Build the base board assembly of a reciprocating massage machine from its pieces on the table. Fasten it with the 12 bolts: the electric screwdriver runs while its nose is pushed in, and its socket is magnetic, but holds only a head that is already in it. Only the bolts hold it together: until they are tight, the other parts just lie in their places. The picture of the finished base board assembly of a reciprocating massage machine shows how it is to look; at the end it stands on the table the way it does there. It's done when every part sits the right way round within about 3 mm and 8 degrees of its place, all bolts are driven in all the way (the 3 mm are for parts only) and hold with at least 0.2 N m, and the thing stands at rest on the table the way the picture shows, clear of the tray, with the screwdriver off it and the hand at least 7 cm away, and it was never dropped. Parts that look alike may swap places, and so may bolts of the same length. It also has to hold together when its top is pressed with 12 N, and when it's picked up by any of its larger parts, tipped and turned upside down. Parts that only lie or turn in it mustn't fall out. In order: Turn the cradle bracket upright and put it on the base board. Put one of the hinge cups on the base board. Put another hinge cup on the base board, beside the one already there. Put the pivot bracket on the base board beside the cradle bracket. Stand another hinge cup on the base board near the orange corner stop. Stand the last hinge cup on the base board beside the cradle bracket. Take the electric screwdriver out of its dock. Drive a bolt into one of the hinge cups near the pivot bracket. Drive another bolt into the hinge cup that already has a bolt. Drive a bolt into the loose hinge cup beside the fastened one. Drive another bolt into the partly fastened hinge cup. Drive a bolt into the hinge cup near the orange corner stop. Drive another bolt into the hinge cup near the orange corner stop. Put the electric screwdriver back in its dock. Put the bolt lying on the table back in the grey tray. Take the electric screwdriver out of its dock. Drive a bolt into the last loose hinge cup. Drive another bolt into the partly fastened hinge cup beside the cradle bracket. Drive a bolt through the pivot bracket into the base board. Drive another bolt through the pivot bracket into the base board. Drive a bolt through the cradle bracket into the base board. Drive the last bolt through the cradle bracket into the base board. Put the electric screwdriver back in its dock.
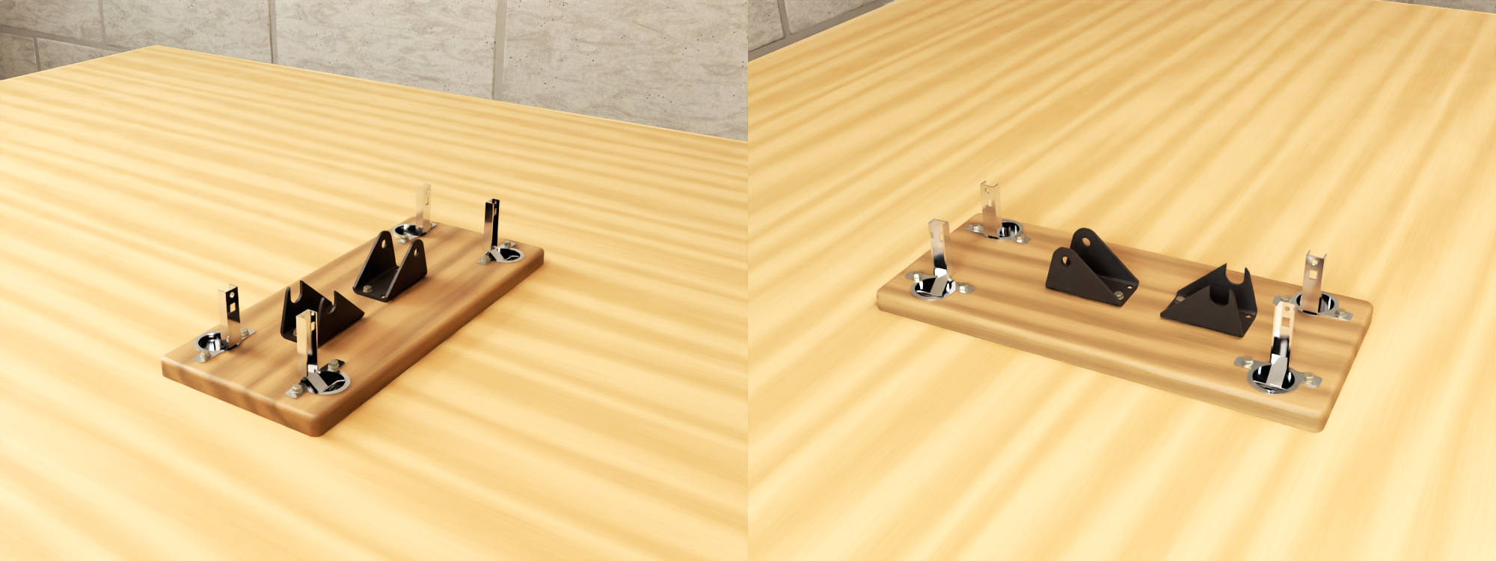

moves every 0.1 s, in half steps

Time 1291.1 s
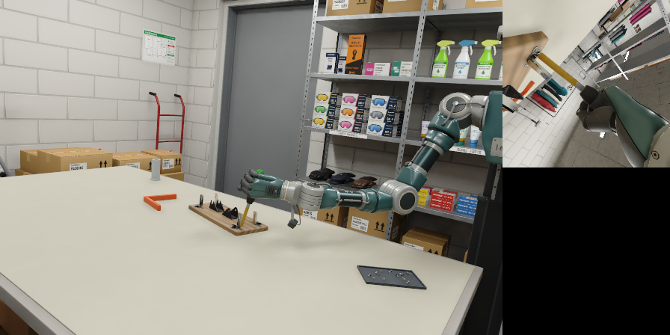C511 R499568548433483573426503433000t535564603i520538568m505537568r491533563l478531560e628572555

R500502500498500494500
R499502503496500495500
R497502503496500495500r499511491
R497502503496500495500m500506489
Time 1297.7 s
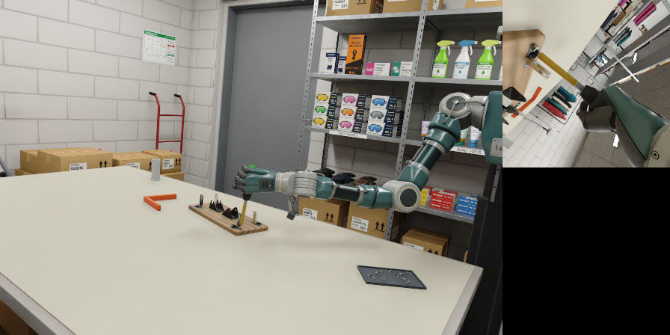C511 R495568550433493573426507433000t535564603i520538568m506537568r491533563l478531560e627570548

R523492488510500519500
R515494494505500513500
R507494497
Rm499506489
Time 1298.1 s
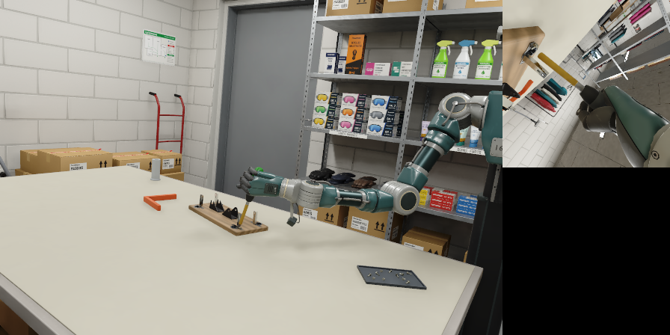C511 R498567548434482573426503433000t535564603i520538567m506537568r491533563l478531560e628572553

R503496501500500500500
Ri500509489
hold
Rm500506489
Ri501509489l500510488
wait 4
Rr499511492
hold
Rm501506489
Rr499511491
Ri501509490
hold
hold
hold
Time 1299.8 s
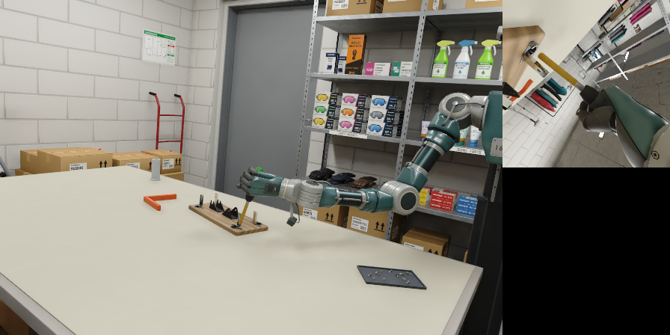C511 R498566548434482573426503433000t535564603i520538568m506537568r491533563l478531560e628572553

Rm500506489
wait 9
Rm499506489r498510490
hold
hold
Rm500506489
Ri502509490
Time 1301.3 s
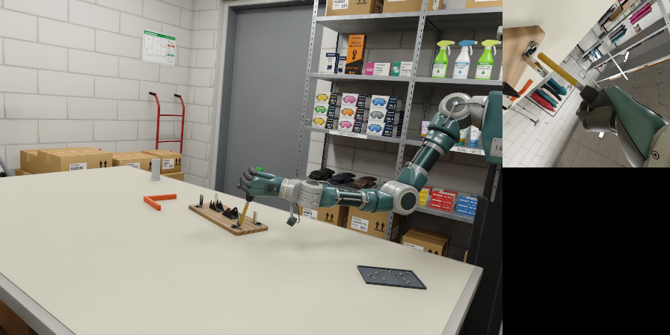C511 R498566548434482573426503433000t535564603i520538568m505537568r491533563l478531560e628572553

hold
Rr499511491
Rl500510489
Ri501509489
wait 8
Rm501506490
Ri501508488r499511492
hold
hold
hold
Rm500506489l499510488
hold
hold
hold
Rr499510491
hold
hold
Rm499506489
hold
hold
Rr498510490
Ri500509489
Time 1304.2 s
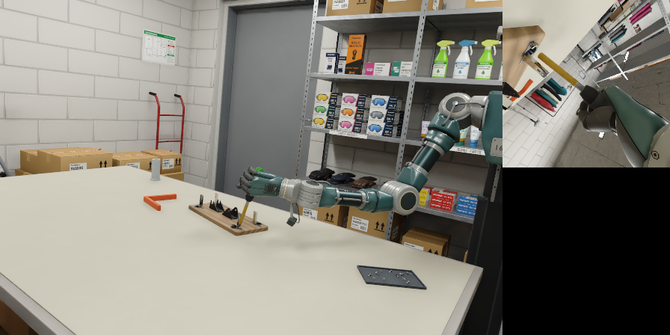C511 R498566548434482573426503433000t535564603i520538568m506537568r491533563l478531560e628572553

hold
Rm500506489
hold
Rr499511491
Rm501506489
Ri501509490
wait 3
Rl500510487
hold
hold
Ri502509490
hold
Rm500505488
Rr499510490
hold
Ri501509490
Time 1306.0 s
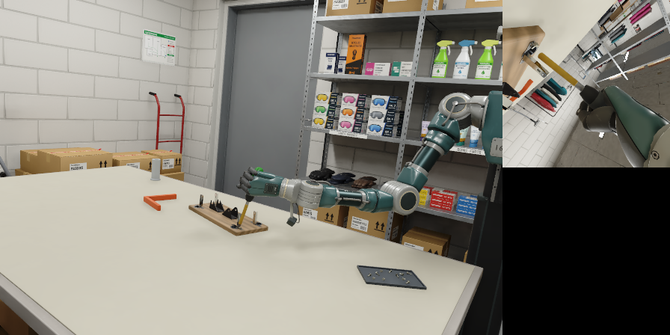C511 R498566548434482573426503433000t535564603i520538568m506537568r491533563l478531560e628572553

Rr499511491
hold
Rm499506489
hold
Rl499510488
hold
Ri500509489
hold
Rm500506490
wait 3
Rl500510489
Ri501508489
Rr499511492
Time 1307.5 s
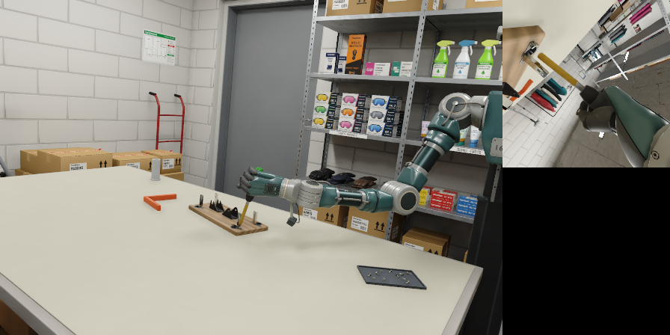C511 R498566548434482573426503433000t535564602i520538568m505537568r491533563l478531560e628572553

Ri502508488
hold
Rm501506490
Rl500510488
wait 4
Rm500506489r498511491
Ri500509489
hold
hold
hold
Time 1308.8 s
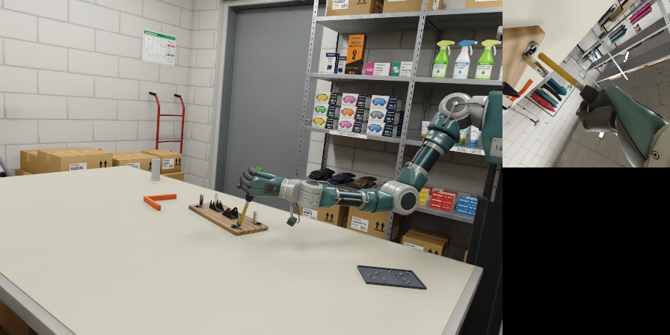C511 R498566548434482573426503433000t535564603i520538568m505537568r491533563l478531560e628572553

hold
Rm499506489
hold
Ri501509490r499510490
hold
Rm500506489
hold
hold
hold
Rl499510488
hold
hold
Rm501506489
hold
hold
hold
hold
Rr499511491
hold
Rm500506489
hold
hold
hold
hold
Ri502509490
hold
hold
Ri501509490
hold
Rm499506489l500510487
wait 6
Rm500505488
Ri500509490
hold
Rl500510488
Rm501506489
hold
hold
hold
hold
hold
Ri501509490m500506489
hold
Rl499510488
hold
hold
hold
hold
hold
Rr498510490
hold
Rm499506489
hold
Rl500510488
Rm500506489
Ri502509490
Rr499511491
hold
hold
hold
hold
Ri501510490
hold
hold
Rm501506489
Ri501510490
hold
hold
Rm500506489
hold
Ri500510490r499511491
hold
hold
hold
hold
Ri501509490
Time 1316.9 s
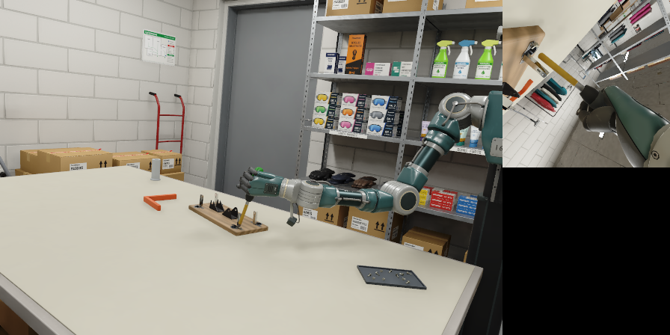C511 R498566548434482573426503433000t535564603i520538568m506537568r491533563l478531560e628572553

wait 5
Ri502509489m499506489
hold
hold
hold
hold
Ri501509489
Rm500506489
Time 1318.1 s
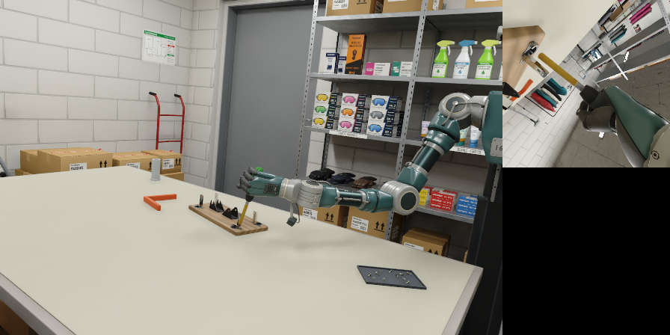C511 R498566548434482573426503433000t535564603i520538568m505537568r491533563l478531560e628572553

hold
hold
hold
hold
Rl499510488
Rr499510490
Rm501506489
hold
hold
hold
hold
hold
hold
Ri500509489m500506490l500510488
hold
Rr499511491
hold
hold
hold
hold
hold
Ri501509490m499506489
hold
hold
Rr498510491
hold
Rm500506489
hold
hold
hold
hold
Ri502509490m501506489
hold
Rr499511491
hold
hold
Ri501509490
hold
hold
hold
Rm500505488
hold
Ri500509490
hold
hold
Rm499506489
hold
hold
Ri501509490
hold
Rm500506489
hold
Rr499510490
Rl499510488
hold
Rm501506489
hold
hold
hold
hold
Rl500510488
Rr499511491
Rm500506489
Ri502509490
hold
hold
hold
Ri501509490
hold
hold
hold
hold
Rm499506489
Ri500509490
hold
hold
hold
Rm500506489
hold
hold
hold
hold
Ri501509490
Rm501506489
hold
hold
hold
hold
Rm500506489
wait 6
Ri502509490
hold
hold
Rr498510491
hold
Rm499506489
Ri501510490
hold
hold
Ri501510490m500506489
hold
hold
hold
hold
Rr499511491
hold
hold
Ri500510490l499510488
Rm501506489
hold
hold
hold
hold
Ri501509490
Rm500506489
Rl500510488
hold
Rr499510490
Ri502509490
hold
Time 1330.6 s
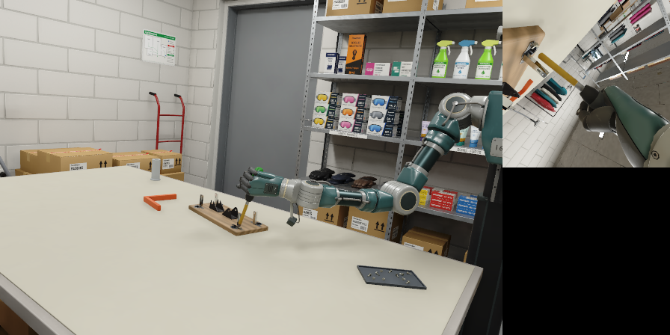C511 R498566548434482573426503433000t535564603i520538568m506537568r491533563l478531560e628572553

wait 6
Ri500510490r499511491
hold
hold
hold
hold
hold
Rm499506489
Ri501509490
hold
hold
Rm500506489
hold
hold
hold
Ri502509490
hold
Rm501506489
hold
hold
hold
Ri501509490
hold
Rm500506489
hold
Ri500509490
hold
hold
hold
hold
Rm499506489
hold
hold
hold
hold
Ri501509490m500506489r498510490
hold
hold
hold
hold
Rm501506489
hold
hold
Rr499511491
hold
Ri502509490
hold
hold
hold
Rm500506489
Ri501509490
Rl499510488
hold
hold
hold
Ri500509490m499506489
hold
hold
hold
hold
hold
Rm500506489
hold
Ri501509490
Rm501506488
Rr499511491
hold
Rl500510487
hold
hold
hold
hold
Rr499510490
hold
Ri502509490m500506489
hold
hold
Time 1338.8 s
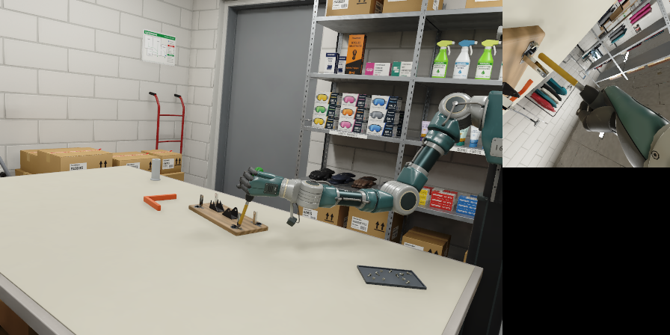C511 R498566548434482573426503433000t535564603i520538568m505537568r491533563l478531560e628572553

hold
hold
Rl500510488
Ri501509490
Rr499511491
Rm499506489
Ri500510490
hold
hold
hold
hold
Rl499510488
Rm500506488
hold
hold
Ri501509490
Rm501506488
hold
hold
Rl500510488
hold
hold
Ri502509490r498510491
hold
hold
Rm500506489
hold
hold
Ri501510490
hold
hold
hold
hold
Ri500510490m499506488r499511491
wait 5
Ri501509490m500506488
hold
hold
hold
Rm501506489
Ri502509490
hold
hold
Rl499510488
hold
hold
hold
Ri501510490
hold
Rm500506488r499510490
hold
Ri500510490
hold
hold
hold
hold
Rm499506489
hold
Ri501509490r499511491
Rl500510488
hold
Rm500506488
Ri502509490
hold
Rm501506488
hold
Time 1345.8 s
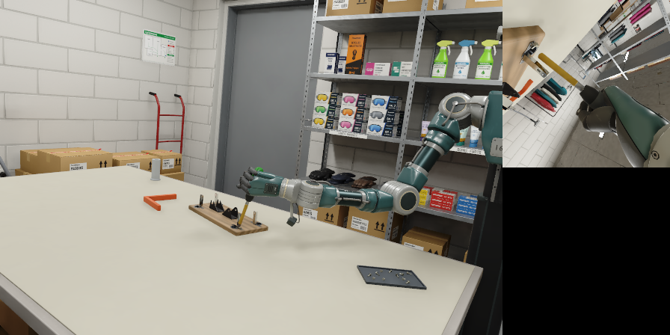C511 R498566548434482573426503433000t535564603i520538568m506537568r491533563l478531560e628572553

hold
hold
hold
Ri501510490
hold
hold
hold
Ri500510490m500506489
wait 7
Ri501510490m499506488
hold
hold
hold
Ri502509490
Rm500506489
Rr498510491
hold
hold
hold
Rm501506488
hold
hold
hold
Ri501510491
Rr499511491
hold
hold
hold
Ri500509490m500506489
hold
hold
hold
hold
hold
hold
Ri501509490
hold
hold
hold
hold
Rm499506488
hold
hold
Rr499510490
Ri502509490
hold
Rm500506489
hold
hold
Rm501506489
hold
Ri501510490r499511491
hold
hold
hold
hold
Ri500510490
hold
Rm500506488
hold
hold
hold
hold
hold
Ri501509490
hold
Rm499506489
Rl499509487
hold
Ri502510490
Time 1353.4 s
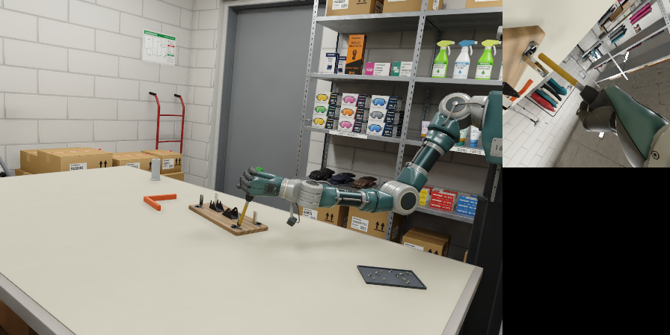C511 R498566548434482573426503433000t535564603i520538568m505537568r491533563l478531560e628572553

hold
hold
Rm500506489l500510488
hold
hold
Rm501506489
hold
Ri501510491
hold
hold
hold
hold
hold
hold
Ri500509490m500506488
hold
hold
Rr498511491
hold
hold
hold
Rm499506489
Ri501510490
hold
Rl500510488
hold
Rm500506488
Rr499511491
Ri502509490
Rm501506488
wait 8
Ri501510491
Rm500506489
hold
hold
hold
Ri500509490
hold
hold
hold
Rr499510491
hold
Rm499506489
hold
Ri501509490
hold
hold
Rm500506489
hold
hold
hold
Ri502509490m501506488
hold
hold
hold
Rl499510489
hold
Rr499510490
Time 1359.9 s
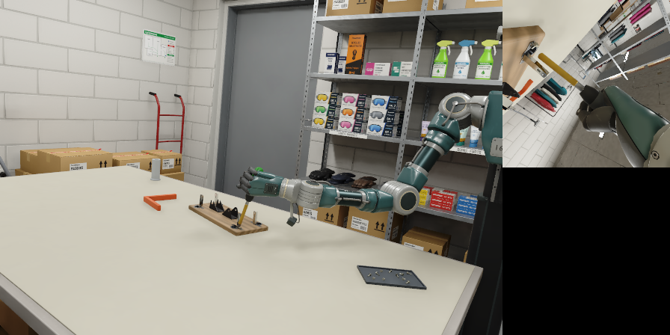C511 R498566548434482573426503433000t535564603i520538568m506537568r491533563l478532560e628572553

hold
Ri501510491
Rm500506489l500510488
hold
hold
Ri500509490
hold
Rr499511491
hold
hold
hold
hold
hold
Ri501509490m499506489
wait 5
Rm500506488
Ri502509490
hold
Rm501506488
Rl499509488
hold
hold
hold
Ri501510490
hold
hold
hold
hold
Rm500506489l500510488
Ri500510490
Rr498510491
hold
hold
hold
hold
Ri501510490
hold
hold
hold
Ri502510490
Rr499511491
hold
hold
Rm499506488
hold
hold
hold
hold
Rm500506489l500509487
hold
hold
Ri501510491r499511491
Rm501506489
hold
hold
Rl500510488
hold
hold
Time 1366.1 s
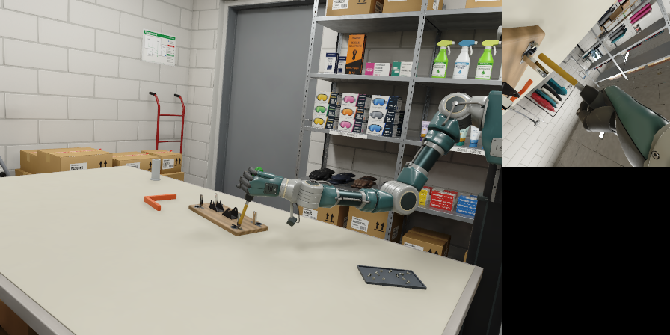C511 R498566548434482573426503433000t535564603i520538568m506537568r491533563l478531560e628572553

hold
hold
hold
hold
Rm500506488
hold
hold
Ri500509490
hold
hold
hold
Rm499506489
hold
Ri501509490
hold
hold
Rm500506488
hold
hold
Rm501506489
hold
Ri502509490
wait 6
Ri501510490l499510489
Rm500506489
hold
Rr499510490
hold
hold
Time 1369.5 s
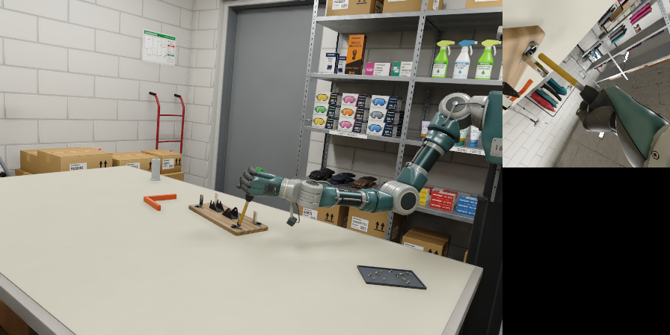C511 R498566548434482573426503433000t535564603i520538568m505537568r491533563l478532560e628572553

Ri501510491
hold
Rm499506488
hold
hold
Rr499511491
Rl500510488
hold
Ri500509490m500506488
hold
hold
Rm501506489
hold
Ri501509490
hold
Rr498510491
hold
hold
hold
hold
Ri502509490
hold
Rl499509488
Rr499511491
Rm500506488
hold
Rl500510488
hold
Ri501510490
Rl501509488
hold
hold
hold
Rl500508488
hold
hold
Ri500510491m499506489r499511491
hold
hold
hold
hold
Ri501509490m500506488
hold
hold
Rm501506489
Ri502509490
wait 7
Ri501510490
hold
hold
Rm500506489
hold
hold
hold
Rl500509489
Ri500510490
hold
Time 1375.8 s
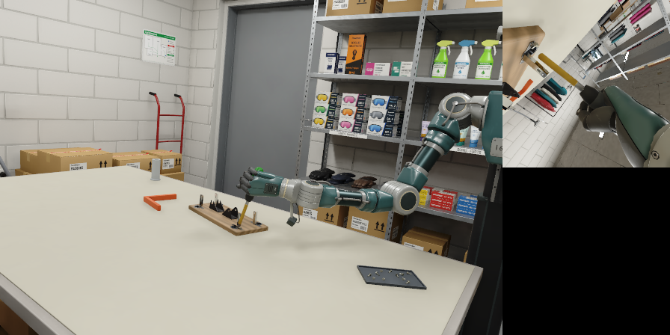C511 R498566548434482573426503433000t535564603i520538568m506537568r491533563l478531560e628572553

hold
Rm499506488
hold
hold
Ri501510490
hold
Rm500506489
hold
Ri502509490
Rm501506488
hold
hold
hold
hold
hold
hold
hold
hold
Ri501510491m500506489
Rr499510491
hold
hold
hold
hold
hold
hold
hold
Ri501509490
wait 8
Rm499506489
hold
hold
hold
hold
Rm500506489
Rr498510490
hold
Ri500510490
Rm501506489
hold
Rr499511491
hold
hold
Ri501509490
hold
hold
hold
Ri502509490
hold
Rm500506489l500508488
hold
hold
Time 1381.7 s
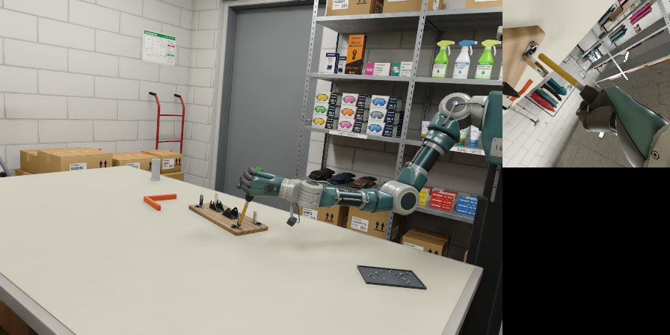C511 R498566548434482573426503433000t535564603i520538567m506537568r491533563l478531560e628572553

Rr499511491
hold
hold
hold
hold
Ri501510490
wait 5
Ri500510491
hold
Rl501509489
hold
hold
Ri501509490
Rm499506489
hold
hold
hold
Ri502509490m500506489
Rl500508488
hold
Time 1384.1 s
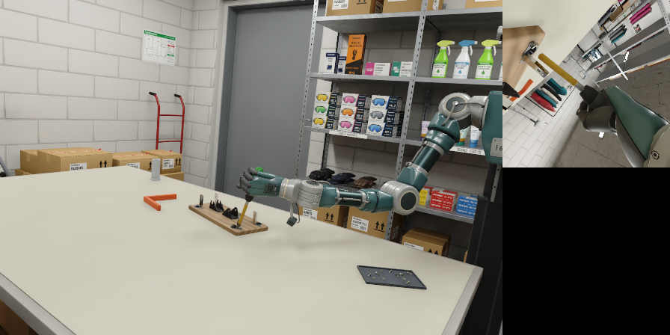C511 R498566548434482573426503433000t535564603i520538568m505537568r491533563l478531560e628572553

hold
hold
Rm501506489
hold
hold
hold
Rl500509489
Ri501510490
hold
Rm500506489
hold
hold
hold
hold
Ri500510490
hold
hold
hold
hold
Ri501509490
hold
hold
hold
Ri502509490
hold
Rm499506489
hold
hold
hold
Rm500506489
hold
Ri501510490
hold
hold
hold
Rm501506489
hold
hold
hold
hold
hold
Ri500510490
Rm500506489
hold
hold
hold
Ri501509490
hold
hold
Rr499510490
Ri502509490
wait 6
Rr499511491
Ri501510491m499506489
Rl499508488
hold
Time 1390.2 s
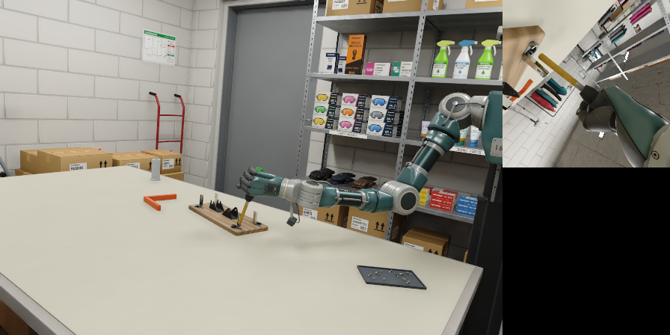C511 R498566548434482573426503433000t535564603i520538568m505537568r491533563l478531560e628572553

hold
Rm500506489
Rl500509489
hold
Rl501509489
Ri500509490r498510491
Rm501506489
hold
hold
hold
hold
Ri501509490
Rm500506489
Rr499511491
hold
hold
hold
hold
Ri502509490
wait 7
Ri501510490
Rr499511491
hold
hold
hold
hold
hold
Ri500510491
hold
hold
Rl500508489
Ri501509490
hold
hold
hold
hold
hold
Ri502509490m499506489
hold
hold
Rm500506489
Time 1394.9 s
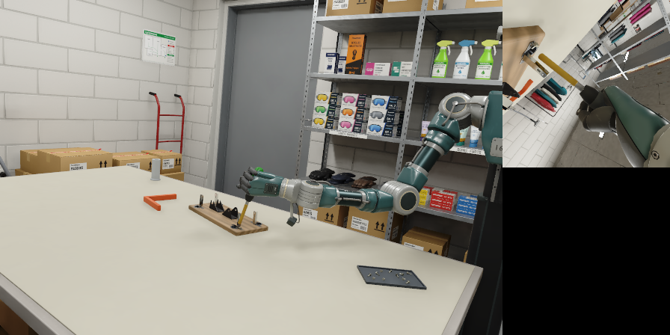C511 R498566548434482573426503433000t535564603i520538568m505537568r491533563l478531560e628572553

hold
hold
hold
hold
Ri501509490
hold
Rr499510490
hold
Rm501506489
hold
hold
hold
Rm500506489
hold
Ri500510490
Rr499511491
hold
hold
hold
hold
Ri501509490
hold
hold
hold
hold
Ri502509490
hold
Rr498510491
hold
hold
hold
hold
Rm499506489
Ri501510490
hold
Rm500506489
Rr499511491
hold
hold
Ri501510490
hold
hold
hold
hold
Rm501506489l501509488
hold
hold
hold
Rr499511491
Rm500506489
hold
hold
hold
hold
Rl500508489
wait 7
Rm499506489
hold
hold
Rm500506489
Ri500510490
Rr499510490
Rl500508489
hold
hold
Ri501510490
hold
hold
hold
Ri502509490m501506489
Rr499511491
hold
hold
hold
hold
Rm500506489
hold
hold
hold
hold
hold
hold
Rr498510491
hold
Ri500510491
hold
Rm499506489
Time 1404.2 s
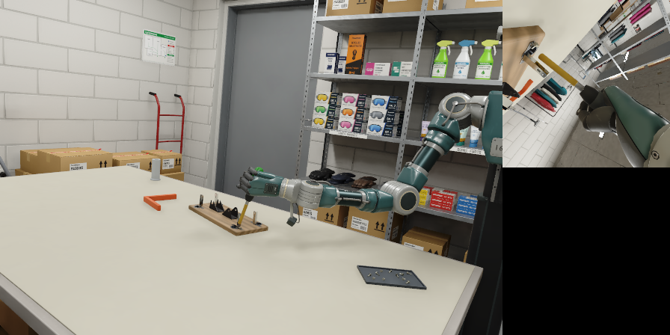C511 R498566548434482573426503433000t535564603i520538568m506537568r491533563l478531560e628572553

hold
hold
hold
Rm500506489
Ri502509490r499511491
hold
hold
Rm501506489
hold
hold
hold
hold
hold
Rl501509488
hold
hold
Ri501509490m500506489r499510491
hold
hold
hold
hold
hold
Rl500508489
Ri500509490m499506489
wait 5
Ri501509490m500506489
hold
hold
hold
Rm501506489
hold
hold
hold
Ri502509490
hold
hold
hold
hold
Rm500506490
Ri501509490
Rr499510490l500508489
hold
hold
hold
hold
Rm499506489
Ri500510490
hold
Rr499511491
Rm500506489
hold
hold
Ri501509490
hold
Rm501506489
hold
hold
Ri502509490
hold
hold
hold
Rl500509489
Rm500505488
hold
hold
Ri501509490
hold
hold
Rm500506490
hold
Ri500510490m499507490
hold
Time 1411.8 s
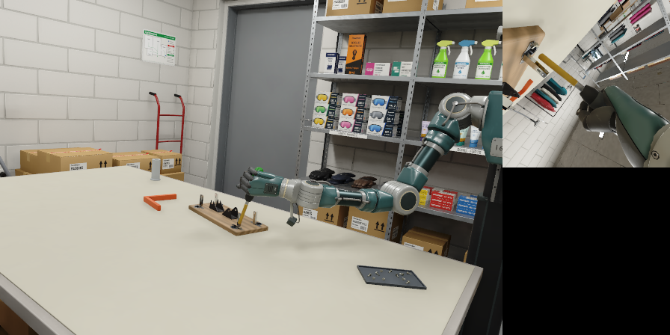C511 R498566548434482573426503433000t535564603i520538568m505536567r491533563l478532560e628572553

hold
hold
Rm500507490r498510491
Ri501509490
Rm500507491
hold
hold
hold
Ri502509490l501508488
Rr499510491
hold
hold
Rm501506490
hold
hold
Rm500506489
hold
Ri501509490r499510490l500508488
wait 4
Rr499511491l500509489
Ri500510490
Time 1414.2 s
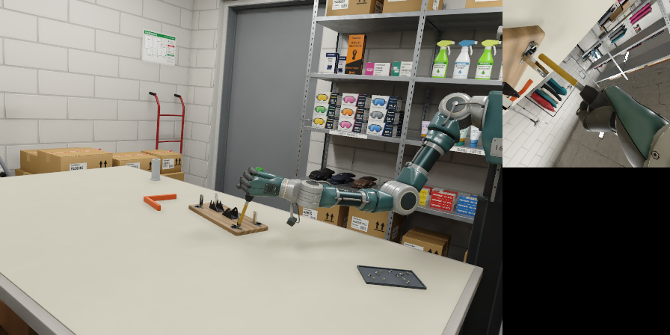C511 R498566548434482573426503433000t535564603i520538568m506537568r491533563l478531560e628572553

hold
hold
hold
hold
Ri501509490
hold
hold
Rm499507490
hold
hold
Ri502509490m500507491
hold
hold
hold
Rl500508488
Ri501509490
hold
hold
hold
hold
Rm500507492
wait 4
Rr499510490
hold
hold
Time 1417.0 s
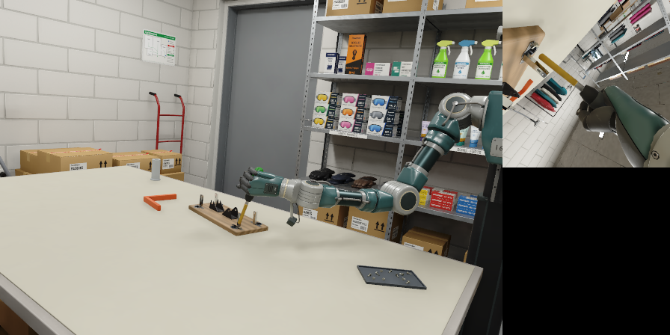C511 R498566548434482573426503433000t535564603i520538568m506537568r491533563l478532560e628572553

hold
hold
Ri500509490
hold
Rm500507491
hold
Ri501509490
hold
Rl501509488
hold
hold
hold
hold
Rr498511491
hold
Rl500508488
hold
Ri502509490
Rm500507490
hold
hold
Rr499510491
hold
hold
Ri501509490
hold
Rm499507491
hold
hold
hold
hold
Ri500509489
Rm500507492
hold
hold
Rr499510490l500508489
hold
Ri501509490
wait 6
Ri502509490
Rm501507491
hold
Rr499511491
Ri501509490m500507491
hold
hold
hold
hold
hold
Rm499507491
hold
hold
hold
Ri500509490
hold
hold
hold
Ri501509490
hold
hold
Rm500507490
hold
hold
hold
hold
Rm500507491
hold
hold
Ri502509490r498510490l501509488
hold
hold
hold
Rm500507492
Ri501509490l500508488
hold
hold
Rr499510490
hold
hold
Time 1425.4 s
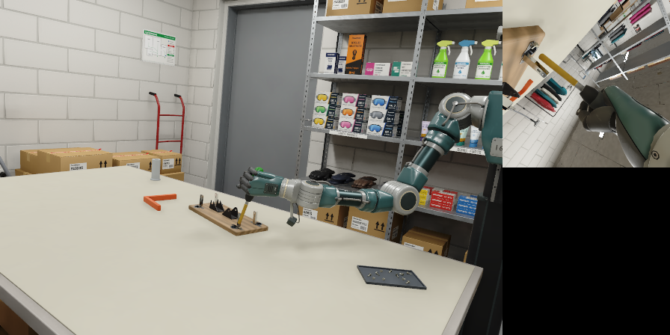C511 R498566548434482573426503433000t535564603i520538568m506536568r491533563l478532560e628572553

hold
hold
hold
Ri500509490r499511491
hold
hold
hold
hold
Rl500508489
hold
Ri501509490
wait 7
Ri502509489r499510490
hold
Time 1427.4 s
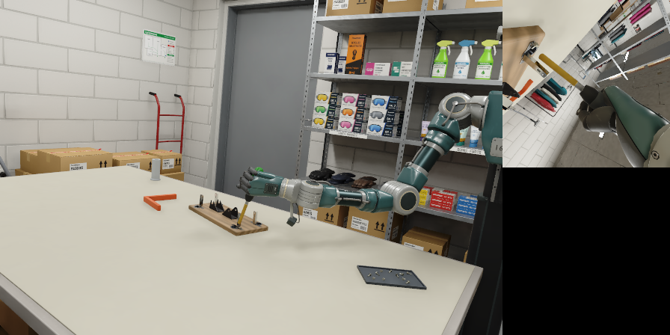C511 R498566548434482573426503433000t535564603i520538568m506536568r491533563l478532560e628572553

hold
hold
hold
hold
Ri501509490
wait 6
Ri500509490m499508492
hold
hold
hold
Rm500507491
hold
Ri501509490
hold
hold
hold
hold
Rm501506490r498510491
hold
Rl501508488
hold
Ri502509490m500507491
hold
hold
Rr499511491
hold
Ri501509490
hold
Rm499507492
Rl500508489
hold
